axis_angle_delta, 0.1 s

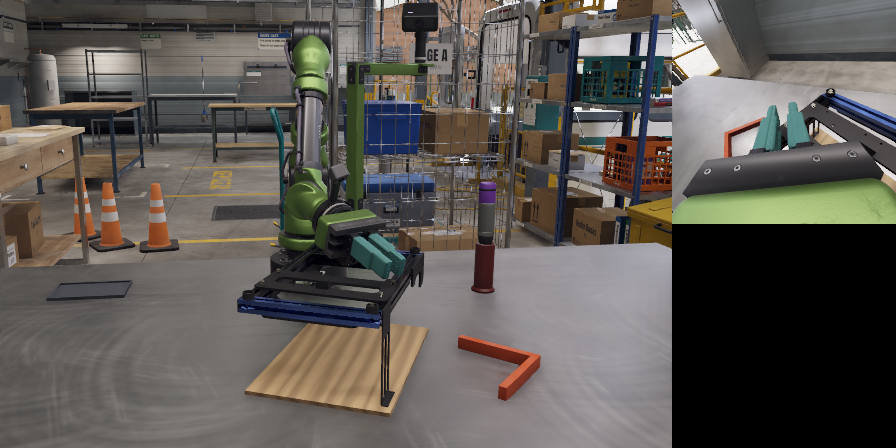R 399 -309 172, 91 -29 -29, -30 -95 0, 15. Camera 859 -1052 431, -58 78 -22, 80 60 0

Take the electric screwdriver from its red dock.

position: 0.1 2.0 1.1; rotation: -0.07 0.09 0.99 4.5; gripper: 5.5
